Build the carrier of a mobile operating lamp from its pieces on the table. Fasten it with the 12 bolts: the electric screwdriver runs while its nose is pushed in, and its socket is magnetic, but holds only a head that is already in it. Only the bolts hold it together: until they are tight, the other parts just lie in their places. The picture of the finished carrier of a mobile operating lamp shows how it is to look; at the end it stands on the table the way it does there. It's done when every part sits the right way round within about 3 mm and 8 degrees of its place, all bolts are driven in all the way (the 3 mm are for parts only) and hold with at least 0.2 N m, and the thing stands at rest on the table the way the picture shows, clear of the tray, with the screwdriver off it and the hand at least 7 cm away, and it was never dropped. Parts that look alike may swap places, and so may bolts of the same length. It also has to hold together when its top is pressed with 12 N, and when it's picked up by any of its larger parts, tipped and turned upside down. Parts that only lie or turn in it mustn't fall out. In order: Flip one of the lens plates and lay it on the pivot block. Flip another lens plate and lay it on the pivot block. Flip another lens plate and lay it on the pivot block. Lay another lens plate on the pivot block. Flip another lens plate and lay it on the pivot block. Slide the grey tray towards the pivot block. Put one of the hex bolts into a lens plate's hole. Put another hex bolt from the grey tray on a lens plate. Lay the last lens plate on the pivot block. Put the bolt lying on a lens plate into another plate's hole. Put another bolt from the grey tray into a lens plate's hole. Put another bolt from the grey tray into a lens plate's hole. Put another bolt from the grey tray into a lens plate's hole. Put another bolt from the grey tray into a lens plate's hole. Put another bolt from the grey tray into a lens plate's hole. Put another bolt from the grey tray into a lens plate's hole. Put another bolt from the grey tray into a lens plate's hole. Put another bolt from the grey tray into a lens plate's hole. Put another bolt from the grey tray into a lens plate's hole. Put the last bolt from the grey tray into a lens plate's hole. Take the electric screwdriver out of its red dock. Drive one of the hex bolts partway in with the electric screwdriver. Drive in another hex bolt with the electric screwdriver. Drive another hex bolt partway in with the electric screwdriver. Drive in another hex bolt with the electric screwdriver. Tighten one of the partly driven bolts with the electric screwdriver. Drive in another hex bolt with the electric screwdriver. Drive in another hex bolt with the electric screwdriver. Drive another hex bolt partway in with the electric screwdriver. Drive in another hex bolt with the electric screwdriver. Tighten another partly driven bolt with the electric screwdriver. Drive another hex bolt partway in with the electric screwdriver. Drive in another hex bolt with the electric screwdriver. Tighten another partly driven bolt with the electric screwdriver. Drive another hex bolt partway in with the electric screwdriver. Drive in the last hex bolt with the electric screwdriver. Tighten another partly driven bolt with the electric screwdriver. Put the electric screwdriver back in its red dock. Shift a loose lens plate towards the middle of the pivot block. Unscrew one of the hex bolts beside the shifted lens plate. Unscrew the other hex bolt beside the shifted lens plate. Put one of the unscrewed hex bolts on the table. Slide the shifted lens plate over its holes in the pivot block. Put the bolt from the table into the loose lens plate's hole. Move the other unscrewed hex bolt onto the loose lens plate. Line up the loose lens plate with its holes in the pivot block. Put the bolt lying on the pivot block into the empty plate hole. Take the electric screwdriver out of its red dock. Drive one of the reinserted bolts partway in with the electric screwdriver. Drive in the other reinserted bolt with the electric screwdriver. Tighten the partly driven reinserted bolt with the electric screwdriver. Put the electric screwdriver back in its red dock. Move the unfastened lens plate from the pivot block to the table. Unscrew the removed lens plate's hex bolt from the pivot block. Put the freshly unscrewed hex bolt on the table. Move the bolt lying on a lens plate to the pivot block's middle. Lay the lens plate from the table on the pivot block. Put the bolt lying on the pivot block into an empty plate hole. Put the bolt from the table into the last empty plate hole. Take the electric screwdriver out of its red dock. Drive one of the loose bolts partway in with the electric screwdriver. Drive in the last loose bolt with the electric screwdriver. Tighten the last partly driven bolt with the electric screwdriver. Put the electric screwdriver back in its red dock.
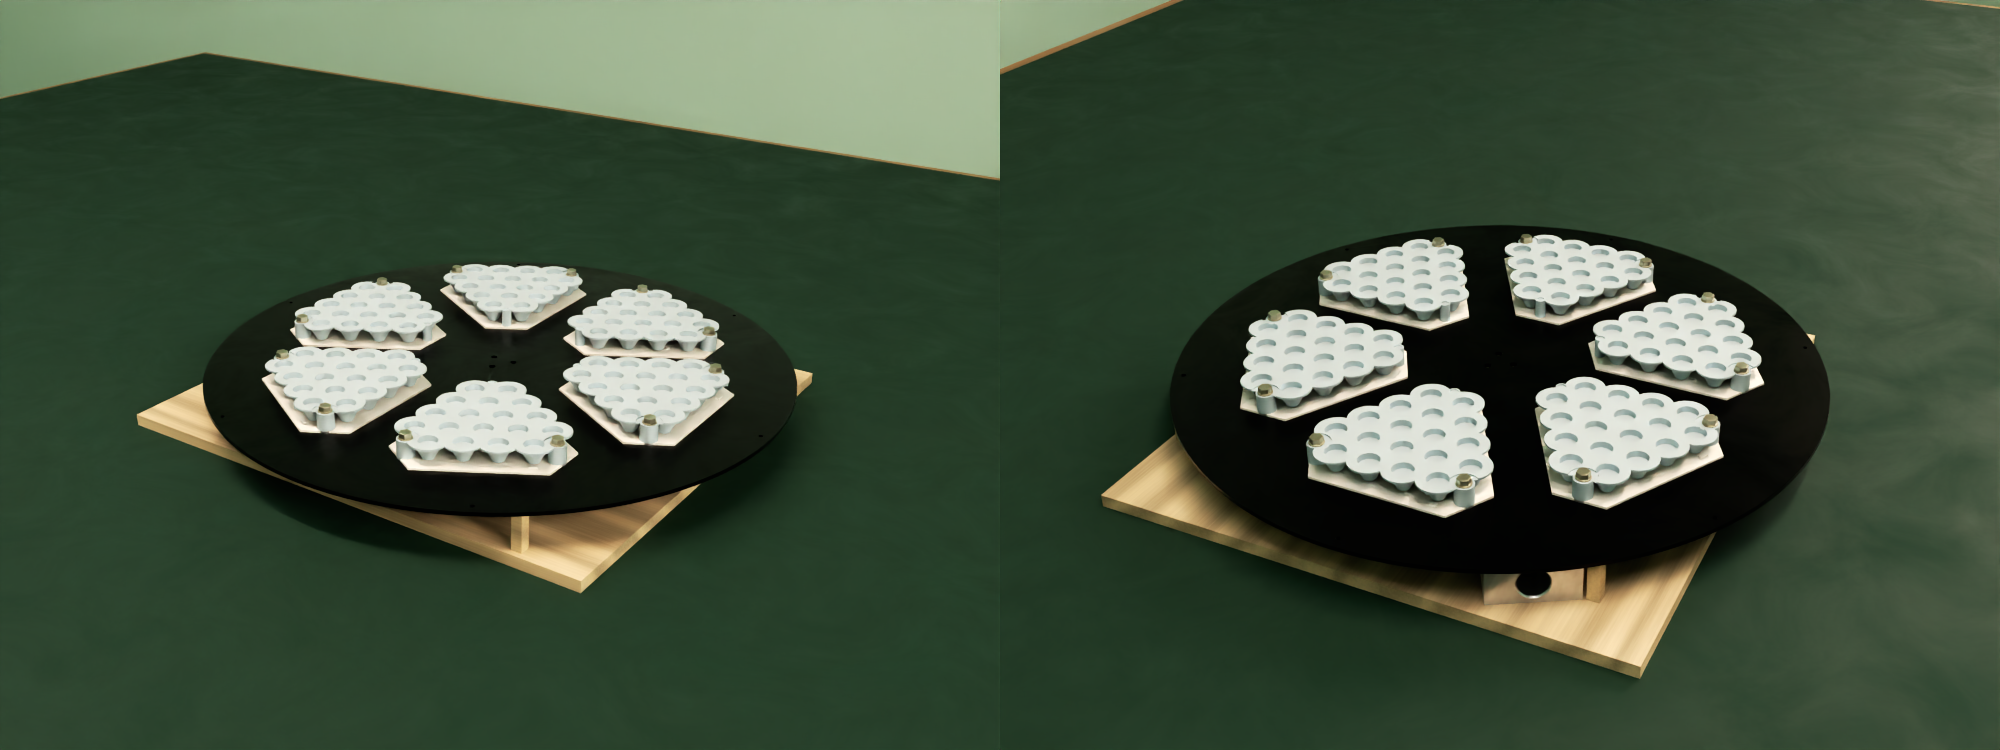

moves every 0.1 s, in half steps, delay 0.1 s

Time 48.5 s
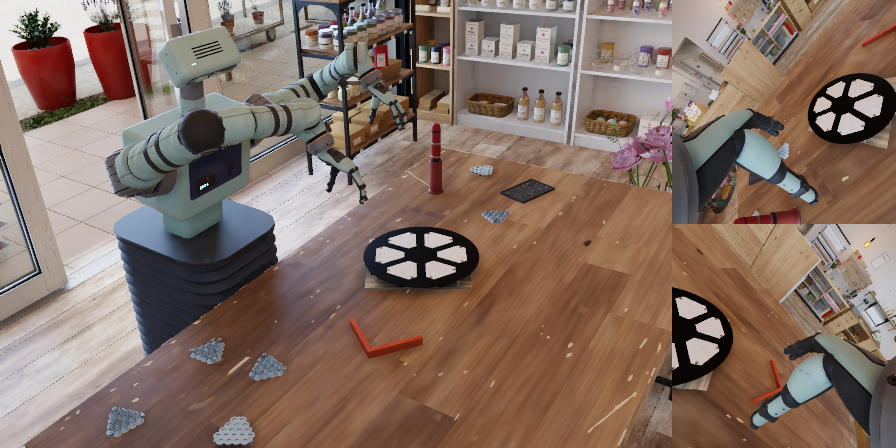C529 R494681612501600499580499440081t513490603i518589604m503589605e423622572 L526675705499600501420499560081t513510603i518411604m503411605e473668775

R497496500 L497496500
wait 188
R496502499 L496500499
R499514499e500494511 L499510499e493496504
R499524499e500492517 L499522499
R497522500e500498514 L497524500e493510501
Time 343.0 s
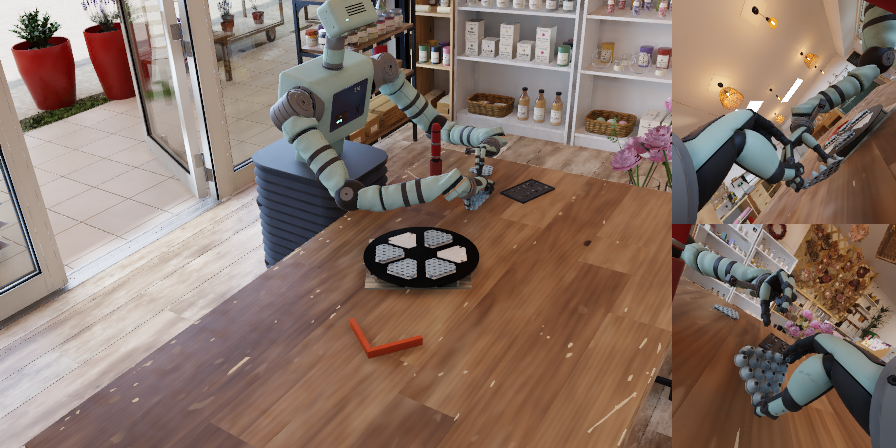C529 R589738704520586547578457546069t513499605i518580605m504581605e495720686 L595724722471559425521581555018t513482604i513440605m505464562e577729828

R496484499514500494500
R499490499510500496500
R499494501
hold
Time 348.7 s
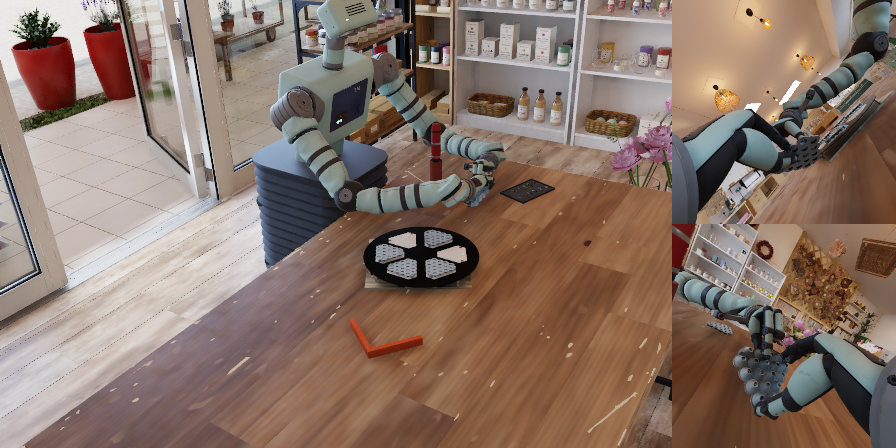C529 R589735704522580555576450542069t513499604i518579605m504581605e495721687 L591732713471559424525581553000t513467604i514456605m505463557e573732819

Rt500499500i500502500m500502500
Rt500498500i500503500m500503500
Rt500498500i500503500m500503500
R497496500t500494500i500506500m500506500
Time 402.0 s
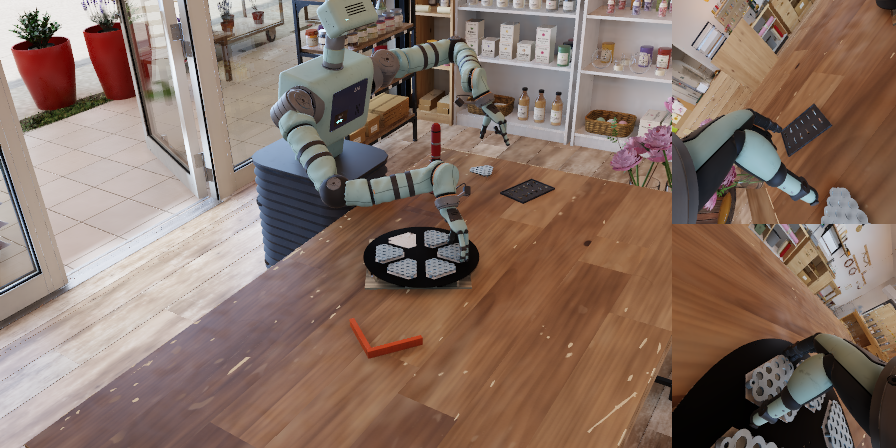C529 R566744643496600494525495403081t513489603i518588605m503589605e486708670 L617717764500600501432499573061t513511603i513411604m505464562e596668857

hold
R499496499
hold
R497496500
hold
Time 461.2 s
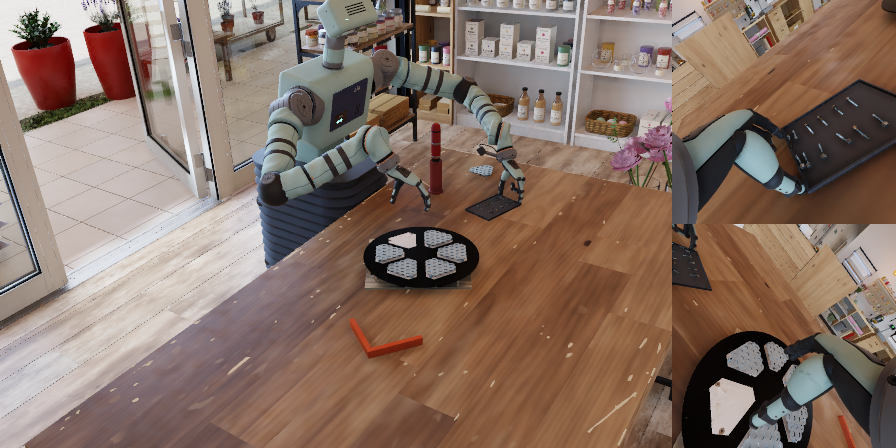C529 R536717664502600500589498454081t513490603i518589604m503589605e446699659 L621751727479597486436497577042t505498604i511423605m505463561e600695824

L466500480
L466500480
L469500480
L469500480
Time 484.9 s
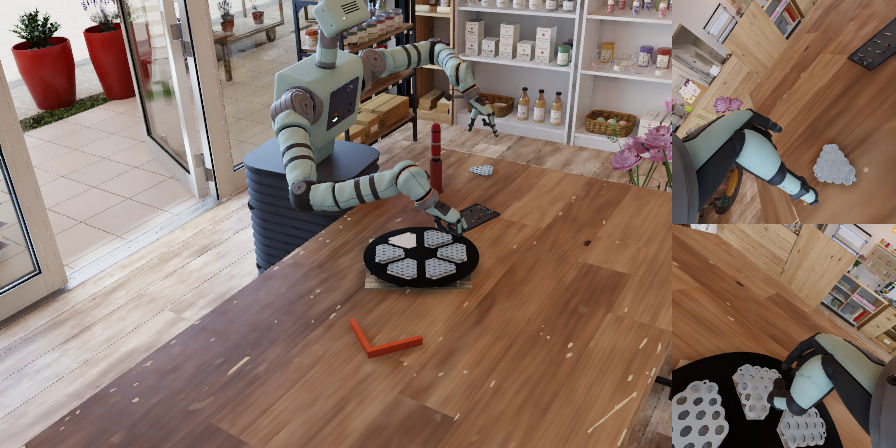C529 R565730647512597523585501447008t514525590i515554592m505537562e469706662 L608717791500600502421499561061t513511603i513411604m505463562e573672879

B475488571
B474487574
B474487574
B474487572
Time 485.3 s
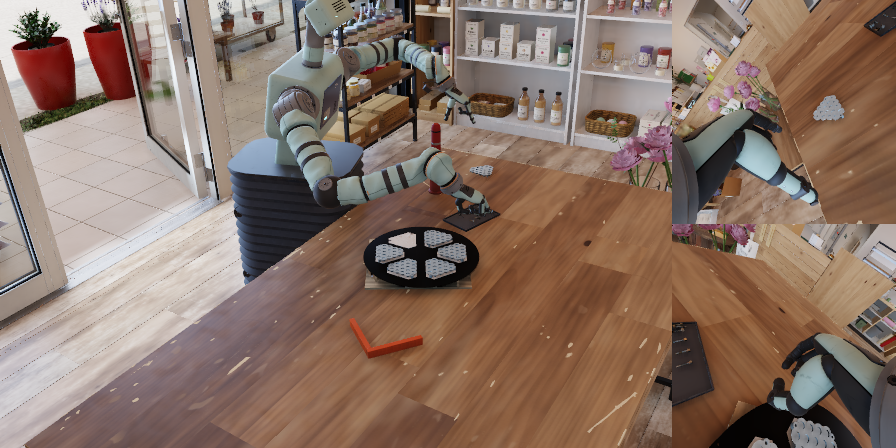C529 R582730672507597525595501468008t514525590i515554592m505537562e486706666 L592717823500600502409499541061t513511603i513411604m505463562e538672900

L499498499 B475488569
B478489562
B481491554
B485493544
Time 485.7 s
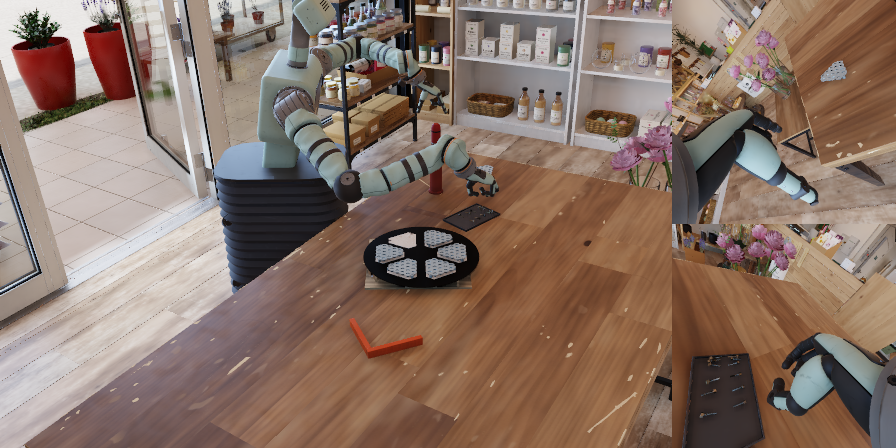C529 R591730697502597526599501487008t514525590i515554592m505537562e498706672 L572717846499600502403499523061t513511603i513411604m505463562e504673912

B488495533
B492497520
B497498508
hold
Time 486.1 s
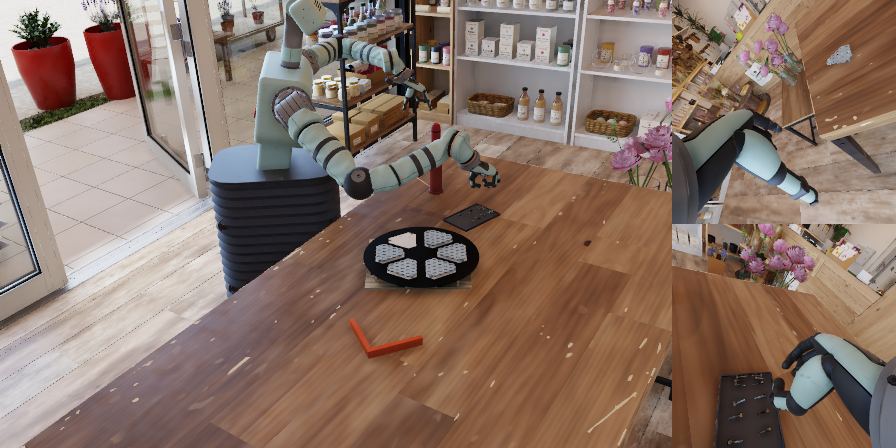C529 R594730706500597526600501494008t514525590i515554592m505537562e503706675 L564717854499600502401499516061t513511603i513411604m505463562e492673914

hold
hold
hold
hold
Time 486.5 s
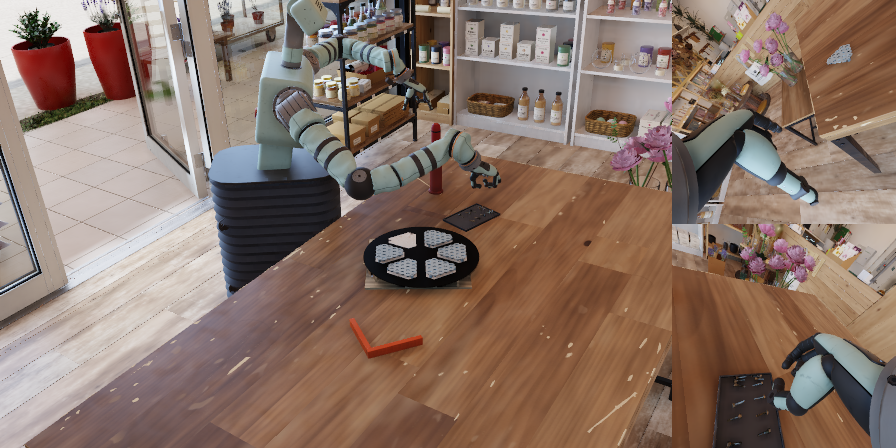C529 R594730706500597526600501494008t514525590i515554592m505537562e502706675 L565717853499600502401499516061t513511603i513411604m505463562e492673914

hold
hold
hold
hold
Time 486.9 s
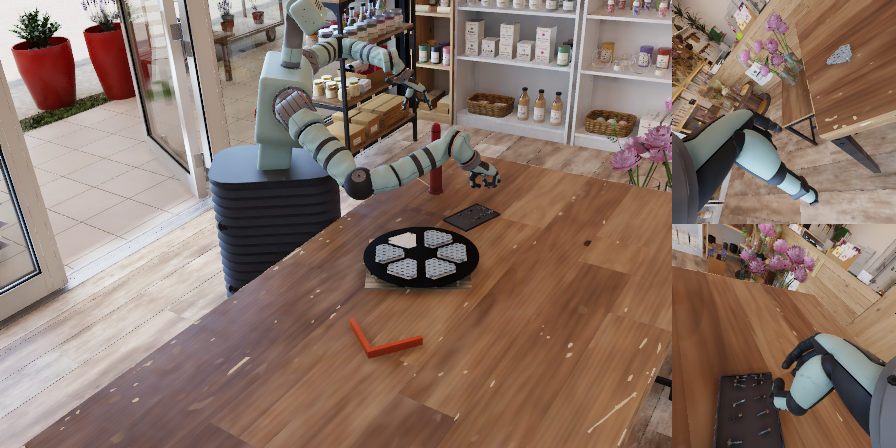C529 R594731706500597526600502494008t514525590i515554592m505537562e502706675 L565717853499600502401499516061t513511603i513411604m505463562e492673914

hold
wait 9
R497502500
R497516497
R497536494500502500500
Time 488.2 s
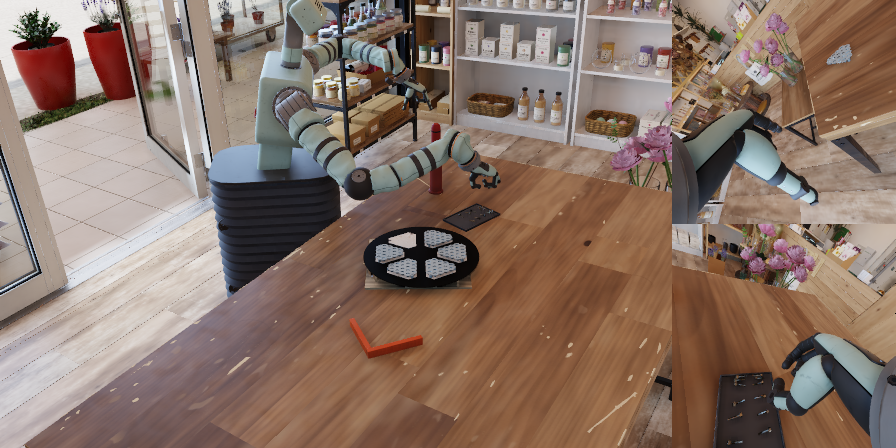C529 R594732705500597526600502494008t514525590i515554592m505537562e502707675 L565717853499600502401499516061t513511603i513411604m505463562e492673914

R497560489500504500500
R494570486500504500500
R494556486500504500500
R496534490
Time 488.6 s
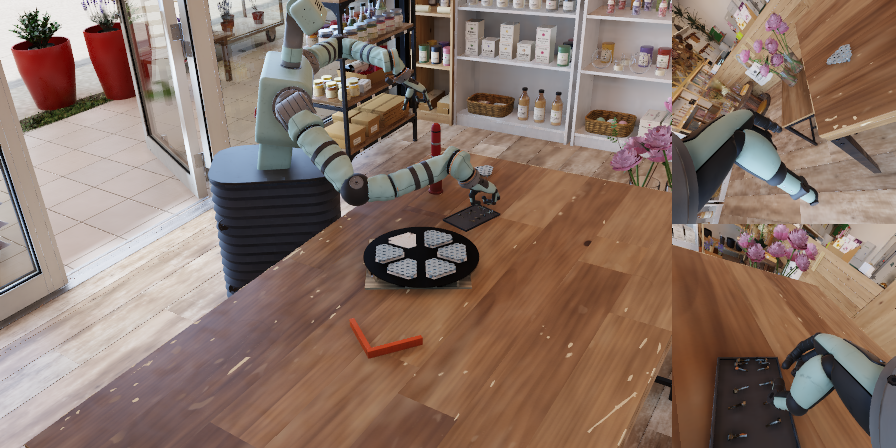C529 R593746703500596526600502491008t514525590i515554592m505537562e499712677 L565717853499600502401499516061t513511603i513411604m505463562e492673914

hold
R497500500
hold
R499496501
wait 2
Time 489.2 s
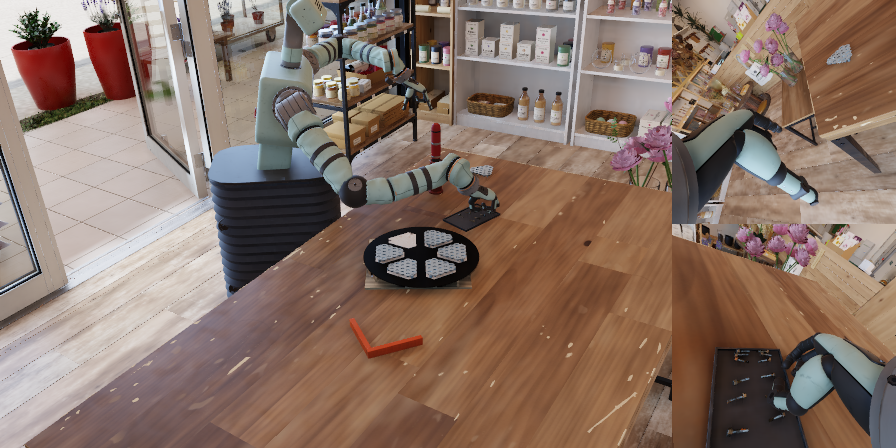C529 R593748702501597526600502491008t514525590i515554592m505537562e499713677 L565717853499600502401499516061t513511603i513411604m505463562e492673914

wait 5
R499498501
R500500503500502500500
R500502506
R500504506
R500504506500502500500
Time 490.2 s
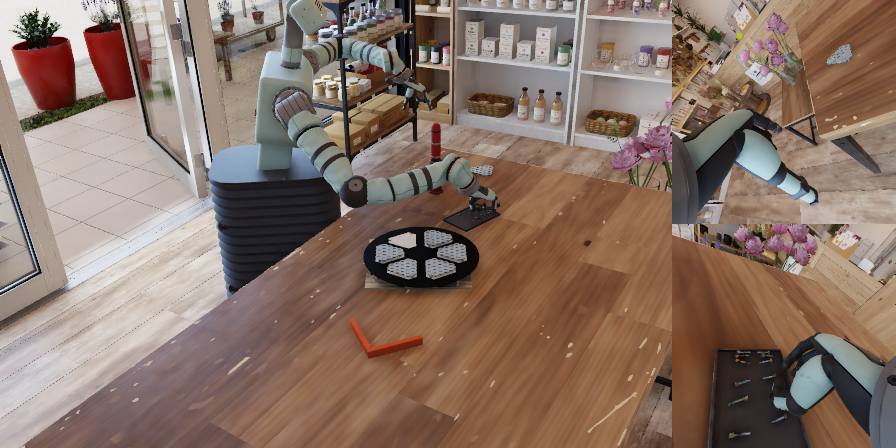C529 R594749703501596526599502490008t514525590i515554592m505537562e499713678 L565717853499600502401499516061t513511603i513411604m505463562e492673914

R500504506
R501504504
R501506504500502500500
R499506504
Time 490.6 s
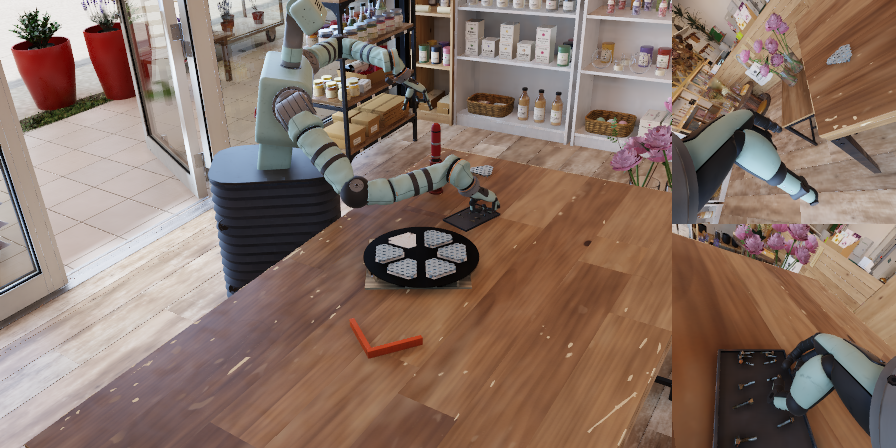C529 R594751704501596526599502489008t514525590i515554592m505537562e500714679 L565717853499600502401499516061t513511603i513411604m505463562e492673914

R497506503
R499508501
R499508501
R499508501
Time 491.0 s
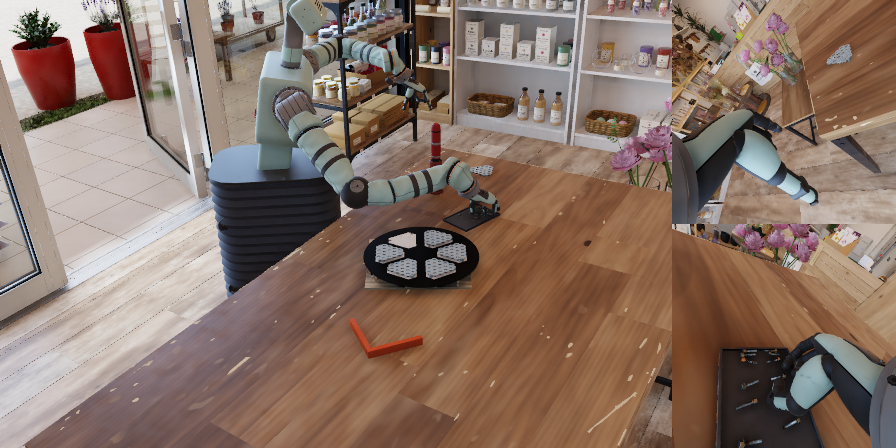C529 R594753705501596526599502488008t514525590i515554592m505537562e499715680 L565717853499600502401499516061t513511603i513411604m505463562e492673914

R499508501
R497496500
Ri499501501
hold
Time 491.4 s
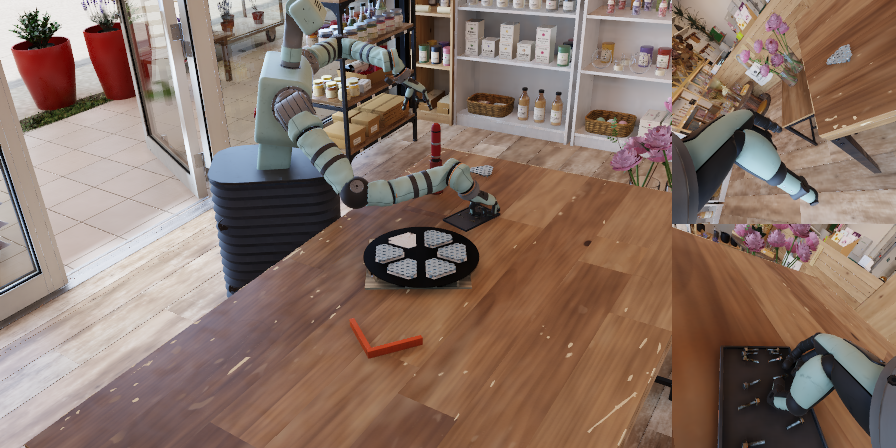C529 R594754705501597526599502488008t514525590i515554592m505537562e499715680 L565717854499600502401499516061t513511603i513411604m505463562e492673914

hold
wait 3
R499500499
R499502499i500499500
Rt501503499i501498499m500500499
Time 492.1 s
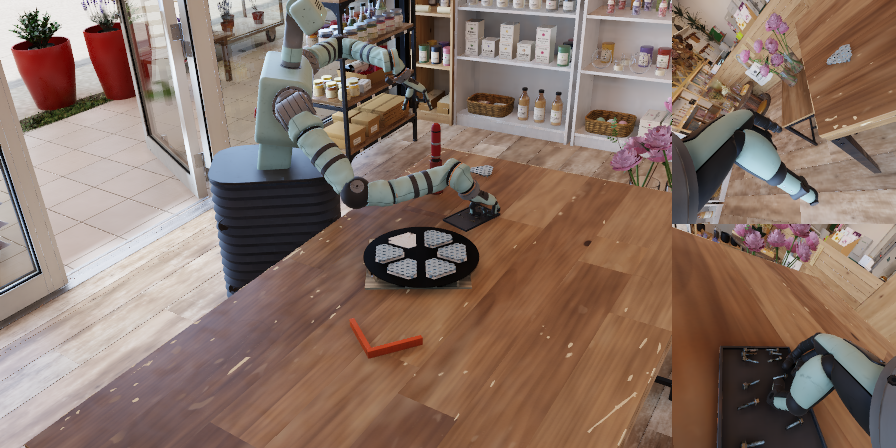C529 R595754705501597526599502488008t514525590i515554591m505537562e499715680 L565717854499600502401499516061t513511603i513411604m505463562e492673914

Rt501505498i501495498m500500497
Rt501506498i501495498
Rm500500497
Rt500503499i500498500m500500497
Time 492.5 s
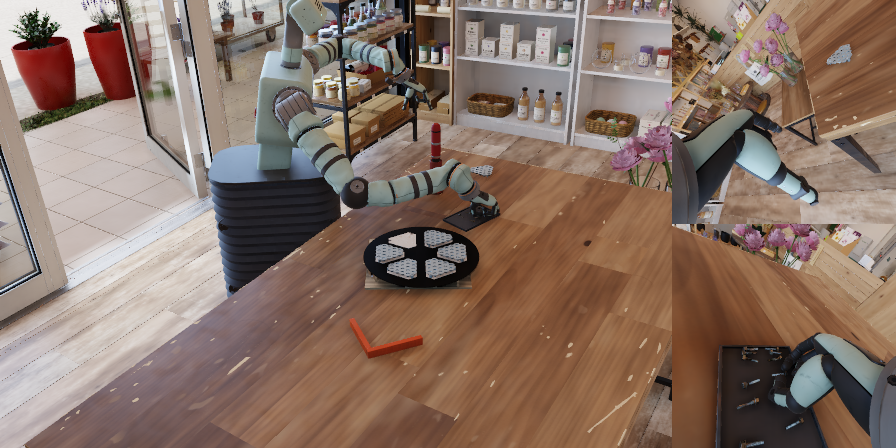C529 R595754704501597526599502488000t515530588i516549589m506537559e499715680 L565717853499600502401499516061t513511603i513411604m505463562e492673914

Ri500498500
Rt500502500i500498500m500500497
Rt500503500i500497500
Rm500500498
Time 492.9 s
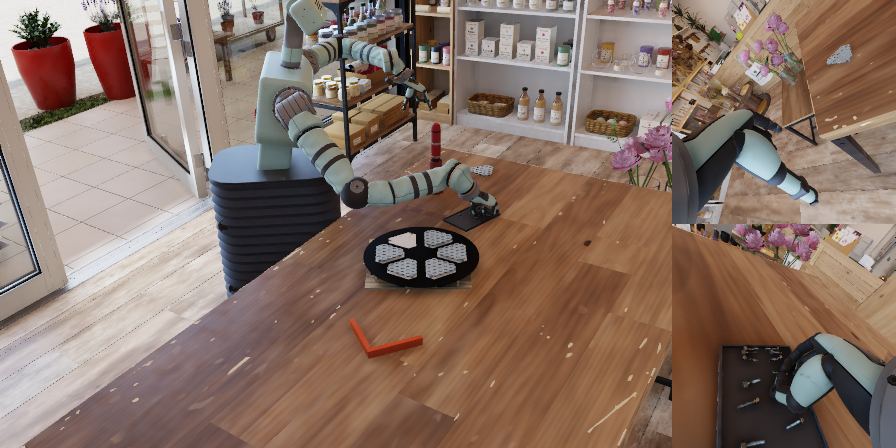C529 R594754704501597526599502488000t515532588i516547589m506537556e499715680 L565717853499600502401499516061t513511603i513411604m505463562e492673914

Rt500503499i500497500m500500498
Rt500502500m500500498
Rt500501501i500499501
Rm500500501
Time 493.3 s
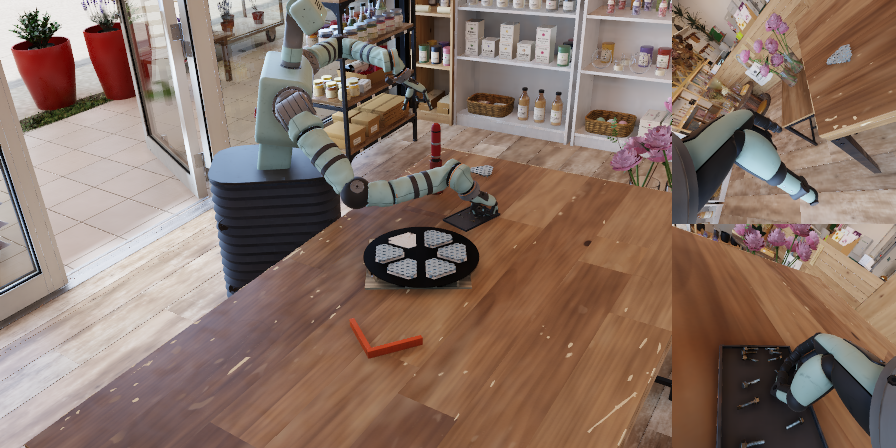C529 R594754704501596526599502488000t515534589i516545590m506537554e499715680 L565717853499600502401499516061t513511603i513411604m505463562e492673914

Rt500502500i500499500
Ri500498500
Rm500500501
Rm500500501
hold
Rm500500501
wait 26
Ri500498499
hold
hold
Rt500503499
Ri501497499
Ri501496498m500500499
Rt501504498m500501498
Rt501505498
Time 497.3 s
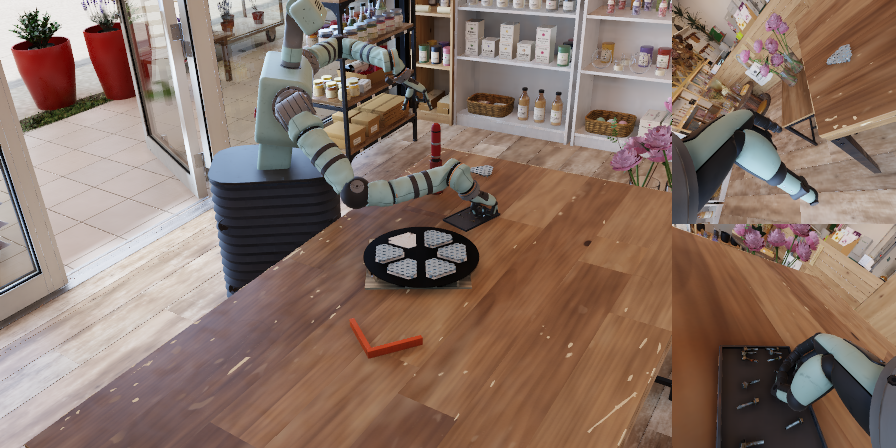C529 R594754704501596526599502488000t515534589i516545590m506537555e499715680 L565717854499600502401499516061t513511603i513411604m505463562e492673914

Rm500501498
hold
hold
Rm500500499
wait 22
Ri500495497
hold
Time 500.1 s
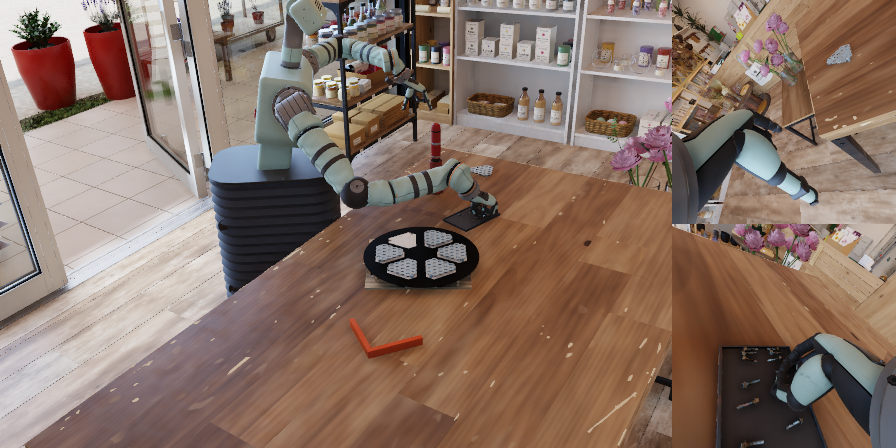C529 R594754704501596526599502488000t515534589i516545590m506538553e499715680 L565717854499600502401499516061t513511603i513411604m505463562e492673914

hold
Rt501504499i501496498
R499496501t501503499i501497498
R497492500i501497499
R497488500499498499500t500502500i500498499m500500501
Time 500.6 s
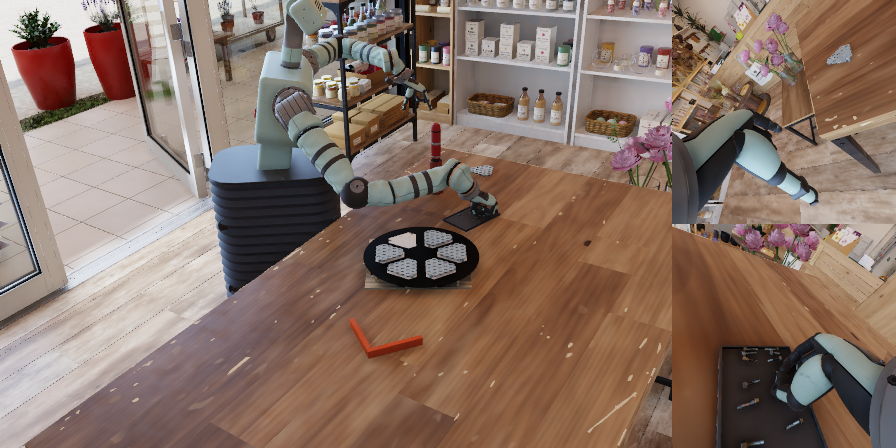C529 R594754705501596526599502488000t515534590i516545591m506538553e499715680 L565717853499600502401499516061t513511603i513411604m505463562e492673914

R499484501496496499500
R499484501492494500500t500501500m500499502
R500486503489490500500
R500488503486488500500i500499499m500499502
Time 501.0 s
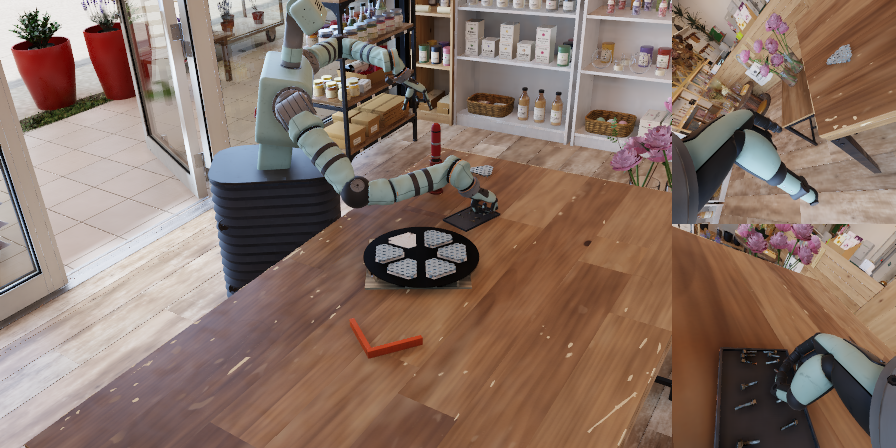C529 R595751705501598522600501492000t515534590i516545591m506537554e500714679 L565717853499600502401499516061t513511603i513411604m505463562e492673914

R499490501484488501500
R499490501486488500500t500502499i500498499m500500502
R499488501486488500500
R499490501484488501500
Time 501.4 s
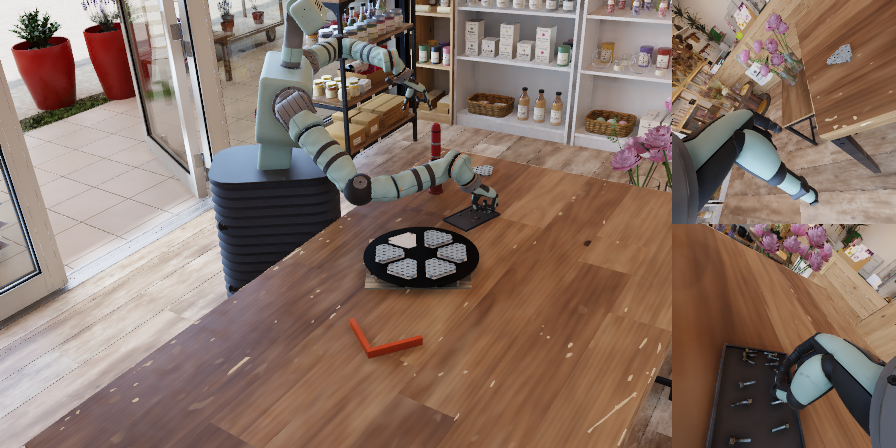C529 R595750705499599511600501501000t515534590i516545591m506537556e502712679 L565717853499600502401499516061t513511603i513411604m505463562e492673914

R501490501486488500500
R501490501487488501500
R500490503487490501500
R499492501486490500500
